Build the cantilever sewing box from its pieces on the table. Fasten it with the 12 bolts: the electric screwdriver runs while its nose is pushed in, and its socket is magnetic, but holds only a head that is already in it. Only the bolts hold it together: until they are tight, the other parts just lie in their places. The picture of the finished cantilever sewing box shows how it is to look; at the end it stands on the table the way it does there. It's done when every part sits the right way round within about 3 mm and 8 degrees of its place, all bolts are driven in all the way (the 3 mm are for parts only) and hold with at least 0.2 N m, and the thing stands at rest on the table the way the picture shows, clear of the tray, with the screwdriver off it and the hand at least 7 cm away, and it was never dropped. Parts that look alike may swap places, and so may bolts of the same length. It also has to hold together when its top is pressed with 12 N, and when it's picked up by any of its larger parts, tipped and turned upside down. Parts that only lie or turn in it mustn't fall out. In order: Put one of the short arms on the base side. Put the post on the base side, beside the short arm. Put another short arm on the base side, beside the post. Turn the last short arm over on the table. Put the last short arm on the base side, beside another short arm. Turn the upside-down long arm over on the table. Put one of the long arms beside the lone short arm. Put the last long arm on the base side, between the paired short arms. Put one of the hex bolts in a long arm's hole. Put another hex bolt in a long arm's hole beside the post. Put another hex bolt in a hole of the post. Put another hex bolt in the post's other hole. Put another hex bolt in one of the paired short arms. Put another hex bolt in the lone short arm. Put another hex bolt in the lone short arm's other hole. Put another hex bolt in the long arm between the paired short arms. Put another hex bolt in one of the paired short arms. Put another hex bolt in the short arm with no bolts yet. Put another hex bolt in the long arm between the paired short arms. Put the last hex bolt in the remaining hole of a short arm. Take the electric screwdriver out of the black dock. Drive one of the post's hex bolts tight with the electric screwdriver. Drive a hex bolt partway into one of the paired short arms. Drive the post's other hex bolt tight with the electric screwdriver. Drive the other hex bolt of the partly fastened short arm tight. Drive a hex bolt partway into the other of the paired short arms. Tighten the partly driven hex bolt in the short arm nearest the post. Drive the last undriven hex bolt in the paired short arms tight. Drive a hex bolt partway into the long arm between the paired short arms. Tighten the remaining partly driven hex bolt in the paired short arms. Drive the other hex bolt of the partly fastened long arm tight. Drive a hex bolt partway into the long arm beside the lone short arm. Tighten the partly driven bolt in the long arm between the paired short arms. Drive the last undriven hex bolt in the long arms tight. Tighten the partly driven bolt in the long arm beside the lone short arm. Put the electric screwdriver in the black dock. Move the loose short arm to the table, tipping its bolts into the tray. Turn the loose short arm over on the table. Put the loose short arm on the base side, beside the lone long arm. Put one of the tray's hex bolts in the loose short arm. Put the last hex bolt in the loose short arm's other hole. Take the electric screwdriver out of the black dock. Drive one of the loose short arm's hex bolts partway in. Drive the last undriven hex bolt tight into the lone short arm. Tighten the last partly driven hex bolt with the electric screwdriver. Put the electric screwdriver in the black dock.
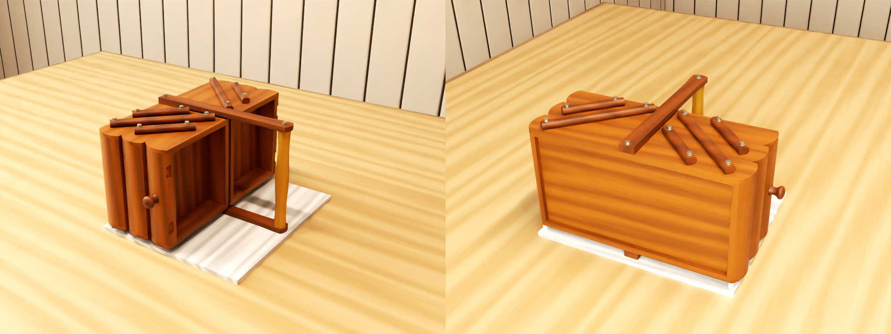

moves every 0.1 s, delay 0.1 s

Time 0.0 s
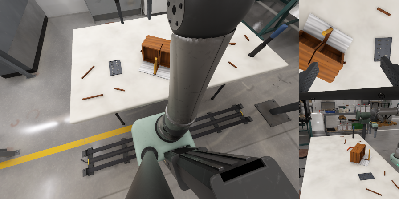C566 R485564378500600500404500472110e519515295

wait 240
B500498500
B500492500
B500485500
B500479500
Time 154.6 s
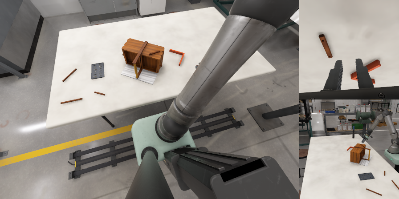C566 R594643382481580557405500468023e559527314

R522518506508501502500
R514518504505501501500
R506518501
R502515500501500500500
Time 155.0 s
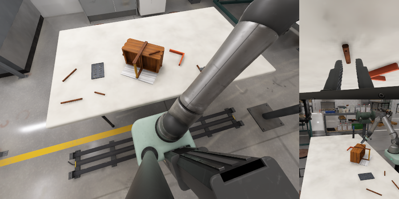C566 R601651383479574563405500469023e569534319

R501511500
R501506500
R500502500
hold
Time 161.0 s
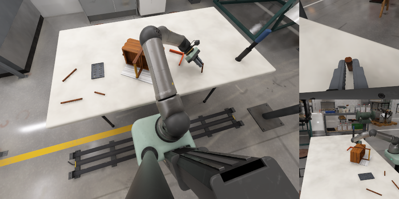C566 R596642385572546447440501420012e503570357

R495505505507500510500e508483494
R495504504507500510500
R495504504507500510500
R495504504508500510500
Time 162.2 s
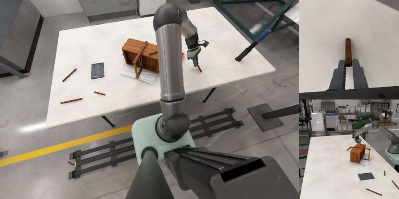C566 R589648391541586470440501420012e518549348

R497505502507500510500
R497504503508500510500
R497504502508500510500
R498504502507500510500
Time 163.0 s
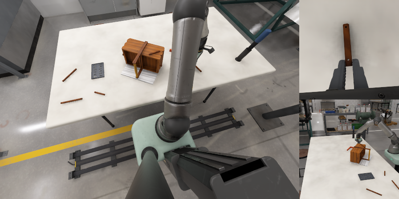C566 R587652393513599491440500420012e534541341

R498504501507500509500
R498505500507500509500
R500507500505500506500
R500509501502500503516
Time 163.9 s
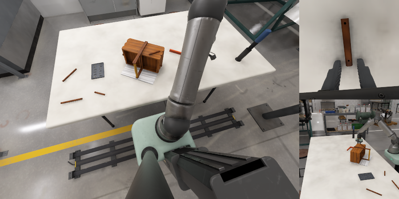C566 R586656393500600500440500420028e541540340

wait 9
R500498500
R500493500
R501487499
R503482497
R507479494500500500528
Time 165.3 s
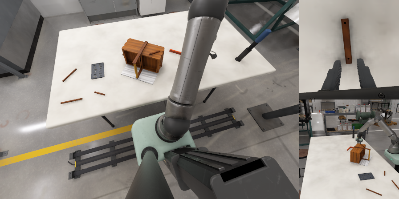C566 R586652393500600500440500420028e541538337

R513481490
R518485487
R518489488
R516492489
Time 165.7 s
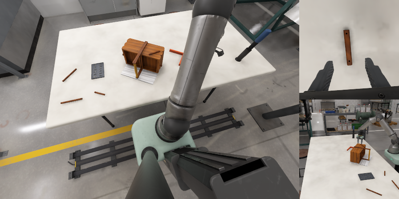C566 R593644388500600500440500420056e543534333

R513495492
R510496494
R505498497
hold
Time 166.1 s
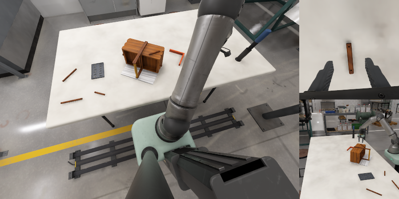C566 R597642385500600500440500420056e545533331

hold
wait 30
R500500500500502500466
R500500500500506500500
R499501501500511500500
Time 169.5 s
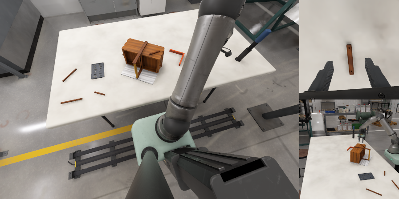C566 R598642385500600500438500421035e545533331

R499501501500516500500
R499501501500521500500
R499501500500526500500
R499502501500529500500e490504508
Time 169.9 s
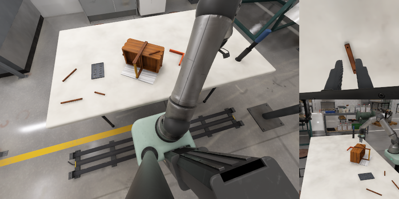C566 R597642385500600500416500446022e543534333

R499502501500530500500
R498502501500530500500
R499502500500530500500
R499502501500530500500
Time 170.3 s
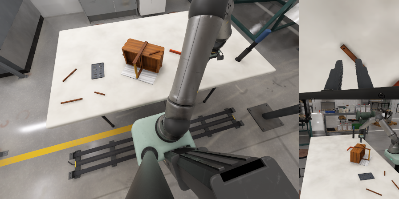C566 R597643386500600500401500489022e539536336

R499503501500530500500
R499502500500530500500e489507508
R499502500500530500500
R499502501500530500500
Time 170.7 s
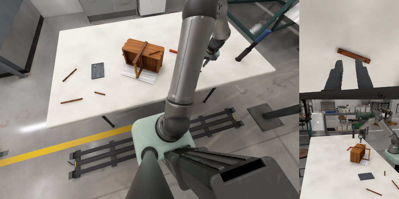C566 R596644386500600500404500529022e534539340

R500503501500531500500
R499503501500530500500
R499503500500530500500
R499502500500530500500
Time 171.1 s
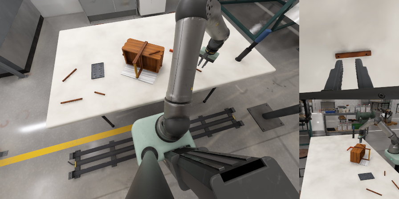C566 R596645386500600500428500569022e531542342

R498502501500530500500e489509509
R498503501500530500500
R499504501500530500500
R499504500500530500500
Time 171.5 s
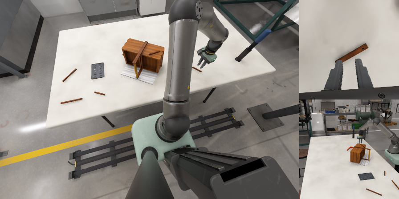C566 R595646387500600500467501594022e527546346

R499503500500530500500
R499504500500530500500
R500505501500530500500e491512508
R499505501500529500500
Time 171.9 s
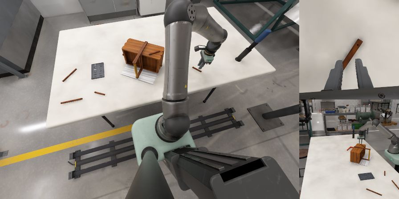C566 R595648387500600499518501598022e523550349

R498504501500526500500
R499505501500523500500
R500506501500520500500
R500507500500515500500
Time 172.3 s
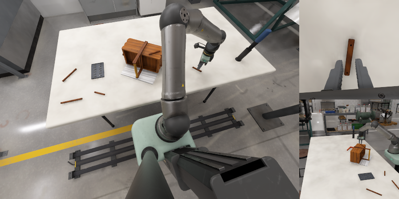C566 R594650387500600499549501587022e521554352

R499510499500510500500
R499512499500506500500
R500510500
R501506501
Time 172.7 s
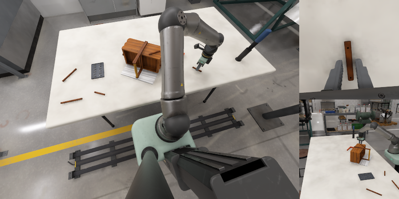C566 R594654387500600499561501580022e521556354

R500503501
R500501500
hold
hold
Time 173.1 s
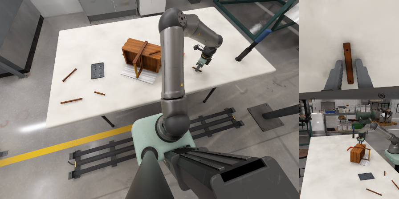C566 R594656387500600499560501580022e521556354

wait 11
R500500500500500500497
R500500500500500500509
R500500500500500500497
hold
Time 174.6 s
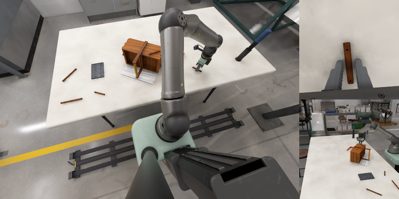C566 R594656387500600499560501580021e521556354

hold
R500500500500500500497
hold
R500500500500500500497
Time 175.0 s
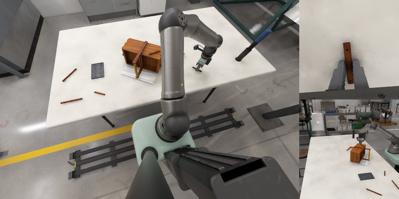C566 R594656387500600499560501580011e521556354

hold
hold
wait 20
R500496500e497500500
R500489500
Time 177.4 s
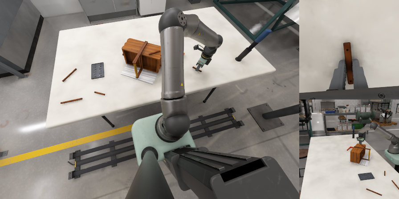C566 R594654387500600499560501580011e521557354

R499482501500499500500
R497477500500498500500
R492471501500495500500
R485466503500491500500
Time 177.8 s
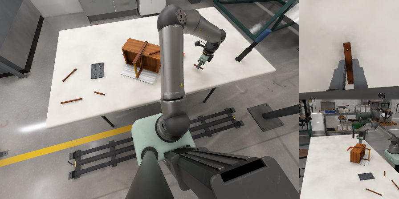C566 R592643388500600500556500583011e518551350

R477465505500485500500e483481482
R472466505500481500500
R467469507500478500500
R465471508500476500500
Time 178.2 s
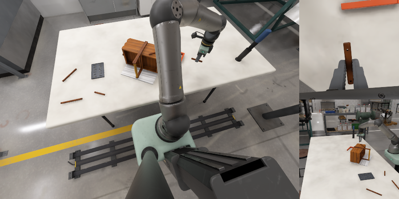C566 R578629390500600500528500596011e511542340

R462473509499475500500
R461475508499474500500
R460477508500473500500
R459480508500473501500e489487479
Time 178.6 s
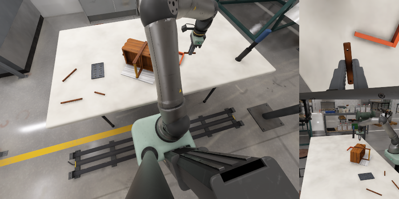C566 R563619393501600500493500600011e505534329

R458482508500473501500
R458483509500473500500
R458484510500472500500
R458487510499472500500
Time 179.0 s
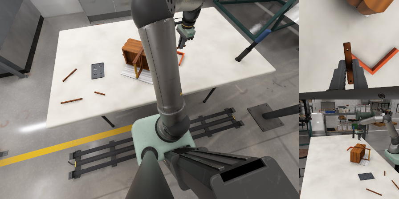C566 R545611397500600500452500588011e502530321

R459488509500472500500
R458488509500471500500
R456489510500471500500e493500494
R456491510500471501500
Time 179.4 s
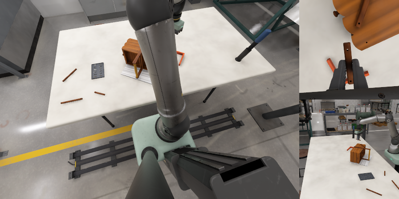C566 R524606402501600500416501555011e500528317

R456492509500471501500
R457493509500471500500
R455495510500471500500
R455497511500471500500
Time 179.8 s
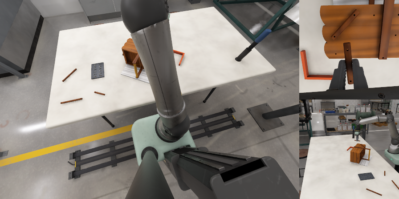C566 R504603406501600500401501513011e497529317

R457499511500471500500
R459501509500473500500
R464505508500476500500e489509507
R469509507500479501500
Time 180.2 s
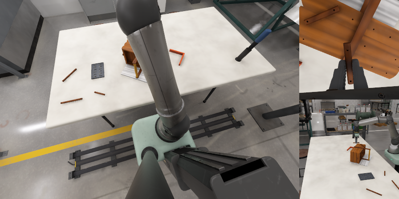C566 R489603409501600500403501477011e493533320

R476513505500484501500
R485515503500489500500
R492516501500494500500
R497514501
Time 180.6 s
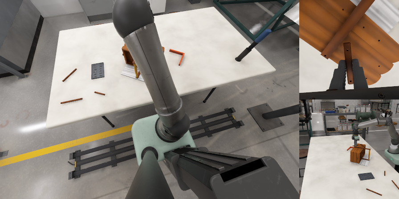C566 R481610411501600500409500460011e490536322

R500509500
R500504500
hold
hold
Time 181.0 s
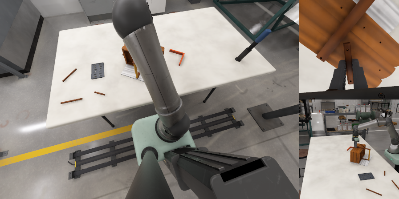C566 R481612411500600500408500460011e490536323

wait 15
R500501500
R499503500
R499504500
R499505500
R499505500
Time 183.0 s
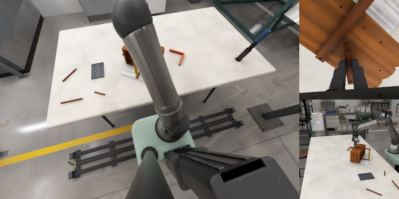C566 R481614411500600500408500460011e490536323

R499505500
R500504500
R500504500500499500500
R500503500
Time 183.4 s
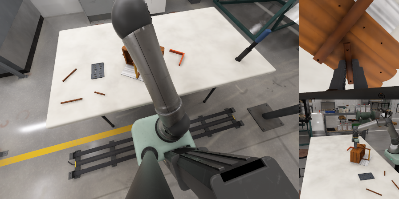C566 R481615411500600500409500460011e489537323

R500502500
R500502500
R499502499
hold
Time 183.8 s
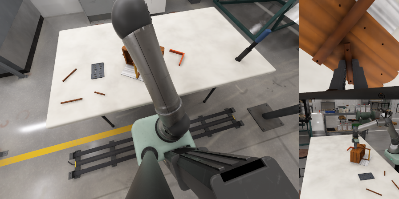C566 R481617411500600500409500459011e489537323

R500500500
hold
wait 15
R500502500
R500504500e497504499
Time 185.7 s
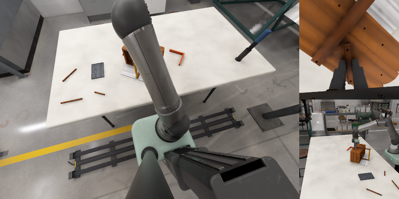C566 R480617411500600500409500459011e489537323

hold
hold
hold
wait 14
R500500500500500500507
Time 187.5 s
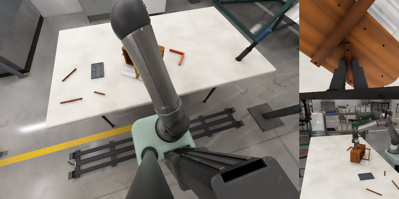C566 R480617411500600500409500459011e488537323

hold
hold
hold
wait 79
R500494500
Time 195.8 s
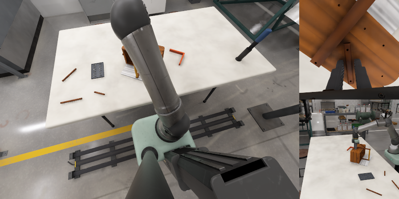C566 R480617411500600500409500459018e488537323

R500488500
R500483500
R500482500
R500485500
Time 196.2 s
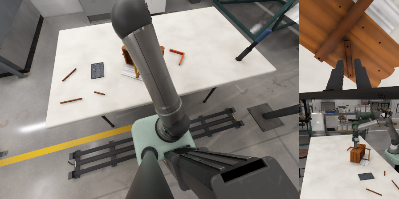C566 R480610411500600500409500459018e490536322

R500489499
R499494500
hold
R500500500
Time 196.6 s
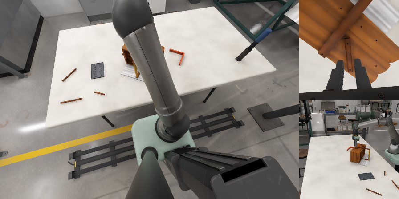C566 R480607411500600500409500459018e490535322

hold
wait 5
B500504500
B500514500
B501528500
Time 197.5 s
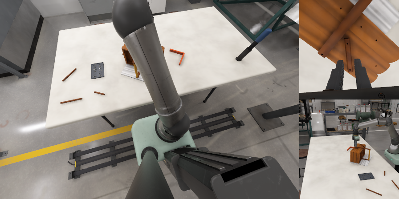C566 R480607411500600500409500459018e490535322

B501541500
B500551499
B501558499
B501560499
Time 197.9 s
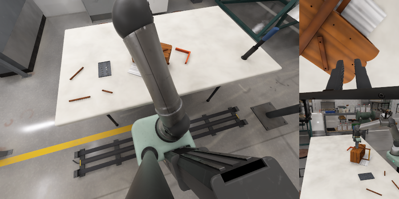C566 R480607411500600500409500459018e487535321

B500560500
B501556500
B501548499
B500537499
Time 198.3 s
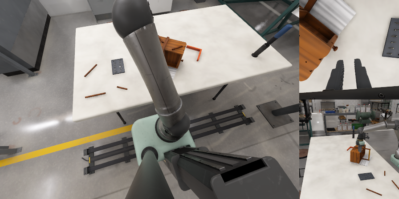C566 R480607411500600500409500459018e489535321

B500525500
B500511500
hold
hold
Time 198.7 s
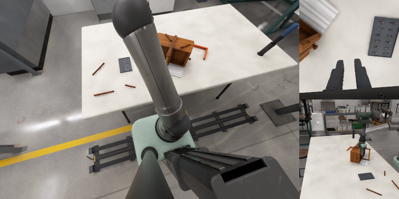C566 R480607411500600500409500459018e491535322

hold
hold
hold
hold
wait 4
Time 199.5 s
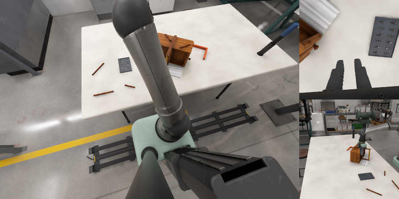C566 R480607411500600500409500459018e490535322

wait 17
R500500500500500500538
R499501496500498500500
R498503489500496500500
R497504480500493500500
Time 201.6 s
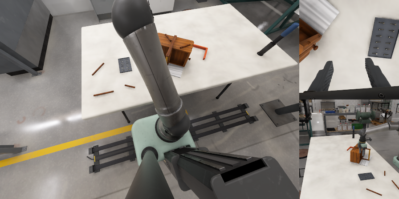C566 R480608408500600500410500456056e491534320

R495506474500490500500
R493508467500487500500
R492511461500484500500
R491512456500483500500
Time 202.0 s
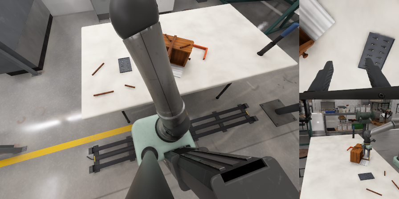C566 R477612394500600500420500440056e494527309

R491514454500483500500
R492515455499483500500
R493514456499482499500
R493516457500483499500
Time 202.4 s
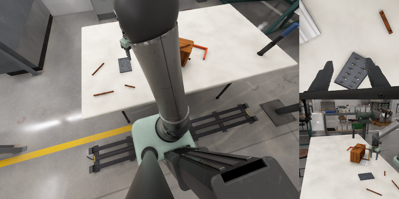C566 R473619372500600500442500419056e501520298

R493520457500483500500
R493523460499484500500
R494523463499486500500
R494523469500488500500
